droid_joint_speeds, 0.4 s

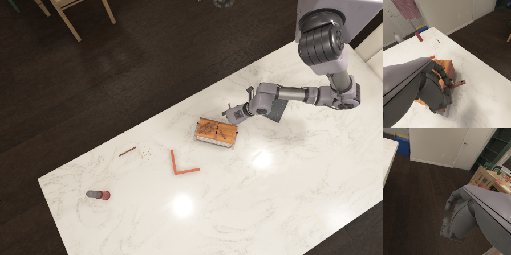R joints -23 16 133 21 -71 14, 349 -266 253, -3 23 -97, 100 3 -3, 7, tips 15 30 108, 22 62 110, 5 43 74, -11 40 66, -27 38 59. L joints -45 1 126 -6 -48 41, 226 272 162, 5 -30 -95, -84 -52 12, 0, tips 15 -38 109, 22 -54 109, 5 -45 63, -12 -43 56, -28 -40 51. Torso joints 630. Base. Camera 336 734 1358, 5 -28 -96, -99 -17 0

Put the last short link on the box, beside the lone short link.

[0.15, 0.15, -0.08, -0.29, -0.08, -0.02, 0.92, 0.000, 0.000, 0.000, 0.000, 0.000, 0.000, 0.000, 0.000, 0.000, 0.000, 0.000, 0.000, 0.000, 0.000, 0.000, 0.02, 0.11, -0.33, -0.88, -0.11, 0.92, 1.00, 0.000, 0.000, 0.000, 0.000, 0.000, 0.000, 0.000, 0.000, 0.000, 0.000, 0.000, 0.000, 0.000, 0.000, 0.000, 0.000, 0.000, 0.000, 0.000]
